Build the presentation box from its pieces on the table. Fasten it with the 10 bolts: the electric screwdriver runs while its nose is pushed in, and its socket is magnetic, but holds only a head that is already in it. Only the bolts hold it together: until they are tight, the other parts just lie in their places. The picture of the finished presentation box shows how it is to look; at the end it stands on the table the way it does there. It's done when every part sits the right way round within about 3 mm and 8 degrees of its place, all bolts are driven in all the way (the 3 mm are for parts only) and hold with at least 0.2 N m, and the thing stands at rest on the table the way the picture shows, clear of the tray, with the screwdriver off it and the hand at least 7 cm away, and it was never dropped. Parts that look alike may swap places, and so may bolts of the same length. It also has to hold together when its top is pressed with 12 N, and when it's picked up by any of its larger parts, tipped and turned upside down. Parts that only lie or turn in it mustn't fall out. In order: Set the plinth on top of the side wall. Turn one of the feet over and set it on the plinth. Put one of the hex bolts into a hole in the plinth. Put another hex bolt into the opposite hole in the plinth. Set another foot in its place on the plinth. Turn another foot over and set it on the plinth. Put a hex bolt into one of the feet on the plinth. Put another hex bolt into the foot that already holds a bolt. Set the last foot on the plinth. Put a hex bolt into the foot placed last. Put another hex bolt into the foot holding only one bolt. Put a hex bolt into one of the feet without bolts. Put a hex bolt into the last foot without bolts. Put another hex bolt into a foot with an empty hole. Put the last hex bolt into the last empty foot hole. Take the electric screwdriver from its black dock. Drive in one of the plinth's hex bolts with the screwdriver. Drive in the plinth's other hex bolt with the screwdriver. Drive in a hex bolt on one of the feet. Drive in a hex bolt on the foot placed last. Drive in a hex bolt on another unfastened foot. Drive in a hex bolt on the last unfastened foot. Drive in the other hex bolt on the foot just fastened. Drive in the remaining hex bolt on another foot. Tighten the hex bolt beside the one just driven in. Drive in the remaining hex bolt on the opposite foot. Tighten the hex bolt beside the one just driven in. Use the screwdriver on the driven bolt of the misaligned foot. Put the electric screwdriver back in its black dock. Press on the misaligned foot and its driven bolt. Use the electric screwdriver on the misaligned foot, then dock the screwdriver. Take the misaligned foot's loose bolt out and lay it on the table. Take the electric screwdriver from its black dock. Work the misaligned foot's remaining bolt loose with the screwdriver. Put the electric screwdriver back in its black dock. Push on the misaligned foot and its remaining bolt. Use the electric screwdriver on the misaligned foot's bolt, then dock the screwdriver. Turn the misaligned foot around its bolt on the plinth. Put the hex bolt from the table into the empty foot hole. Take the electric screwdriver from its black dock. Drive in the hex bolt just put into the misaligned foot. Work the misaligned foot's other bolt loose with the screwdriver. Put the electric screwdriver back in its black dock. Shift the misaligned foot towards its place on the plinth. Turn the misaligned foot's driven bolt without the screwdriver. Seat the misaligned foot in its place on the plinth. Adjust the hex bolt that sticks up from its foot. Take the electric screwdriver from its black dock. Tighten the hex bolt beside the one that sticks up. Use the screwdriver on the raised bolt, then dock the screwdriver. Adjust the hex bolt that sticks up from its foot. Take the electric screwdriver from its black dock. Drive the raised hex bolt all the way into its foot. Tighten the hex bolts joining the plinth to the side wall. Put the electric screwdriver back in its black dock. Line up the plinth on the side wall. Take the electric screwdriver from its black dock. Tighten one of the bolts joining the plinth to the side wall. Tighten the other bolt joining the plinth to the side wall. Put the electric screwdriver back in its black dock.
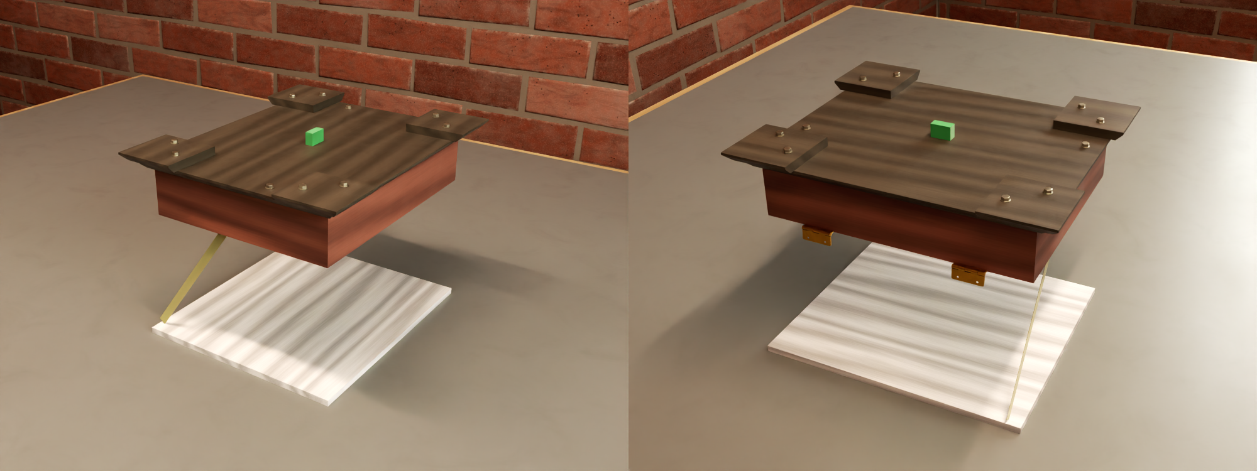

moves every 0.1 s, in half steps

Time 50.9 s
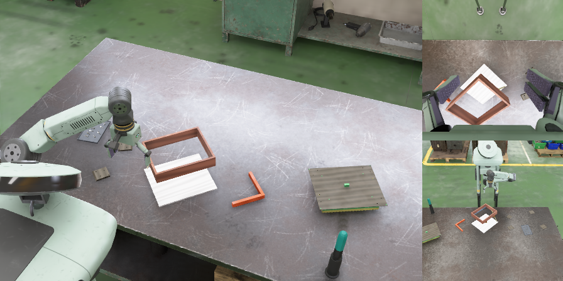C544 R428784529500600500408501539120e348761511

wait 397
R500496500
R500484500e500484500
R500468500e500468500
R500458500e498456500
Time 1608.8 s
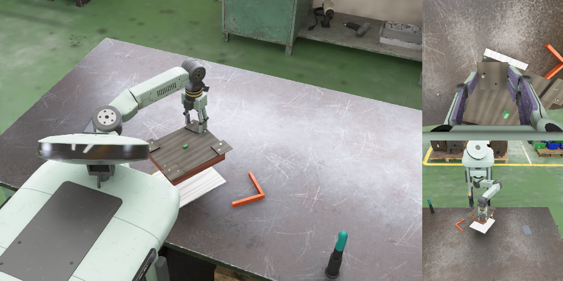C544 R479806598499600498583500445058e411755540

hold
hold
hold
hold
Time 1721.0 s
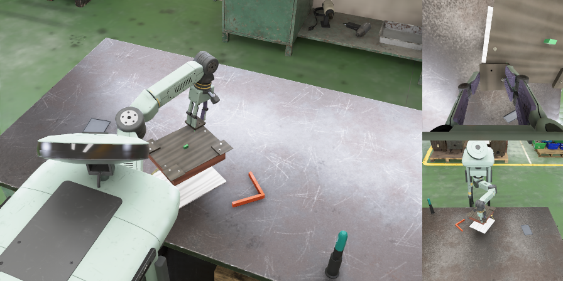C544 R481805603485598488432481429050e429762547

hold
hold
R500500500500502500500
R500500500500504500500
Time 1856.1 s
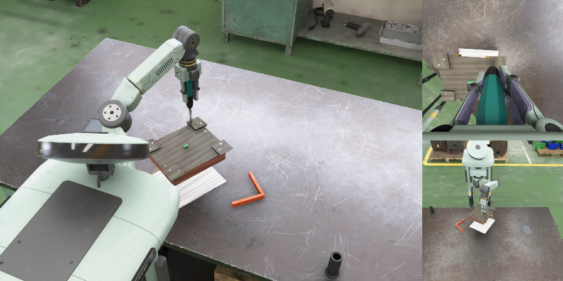C544 R475775601500600499577501564027e419748539

hold
hold
hold
hold
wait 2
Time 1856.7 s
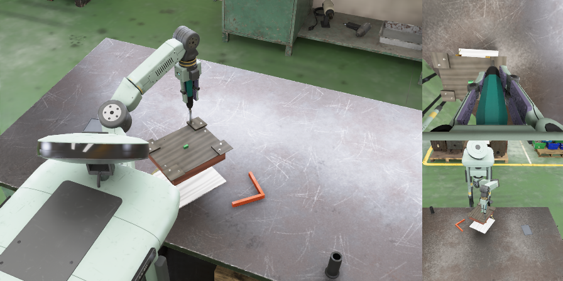C544 R475775601500600499577501564027e419748539

hold
hold
hold
hold
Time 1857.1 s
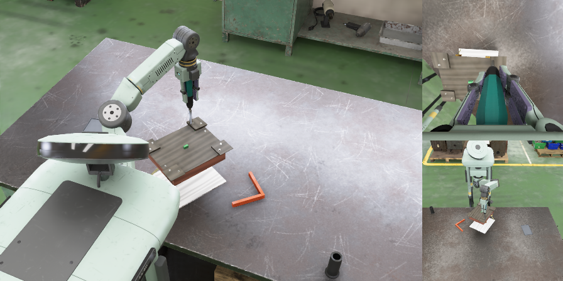C544 R475775601500600499577501564027e419748539

hold
hold
hold
hold
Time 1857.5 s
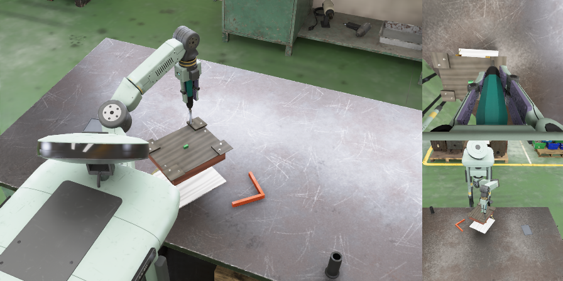C544 R475775601500600499577501564027e419748539

hold
hold
hold
hold
hold
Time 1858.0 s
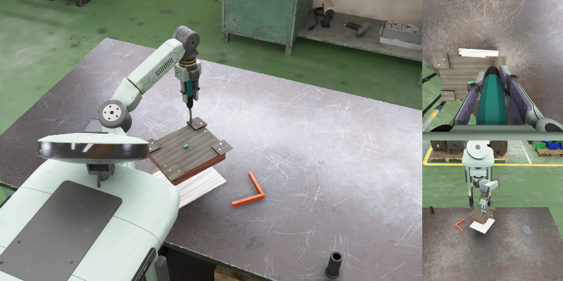C544 R475775601500600499577501564027e419748539

hold
hold
hold
hold
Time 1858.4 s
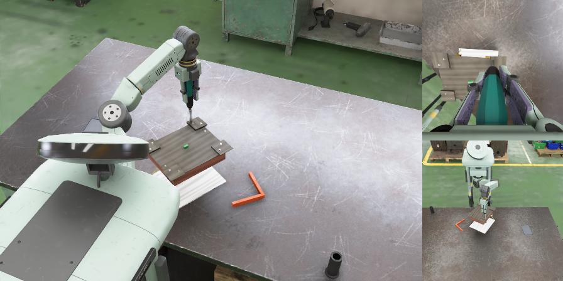C544 R475775601500600499577501564027e419748539

hold
hold
hold
hold
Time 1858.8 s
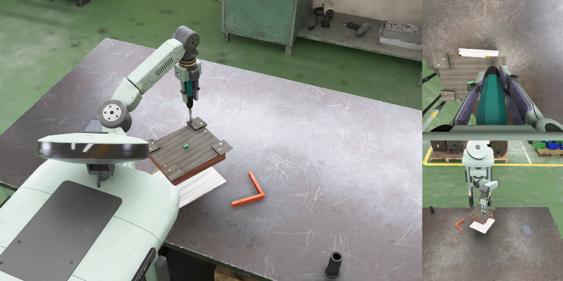C544 R475775601500600499577501564027e419748539

hold
hold
hold
hold
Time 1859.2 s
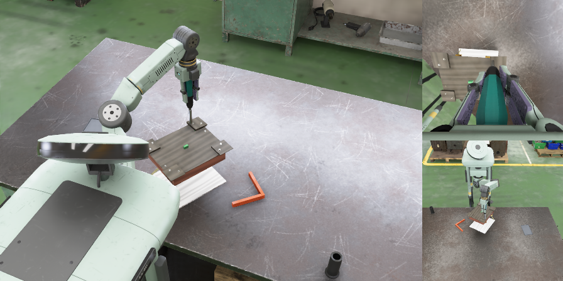C544 R475775601500600499577501564027e419748539

hold
hold
hold
hold
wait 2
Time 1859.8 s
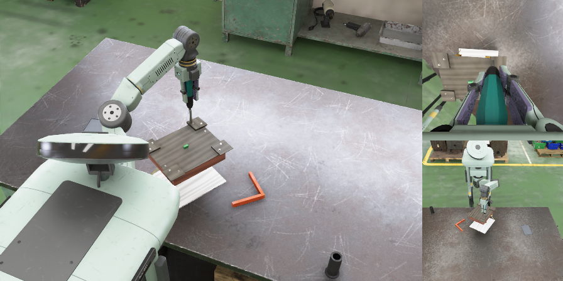C544 R475775601500600499577501564027e419748539

hold
hold
hold
hold
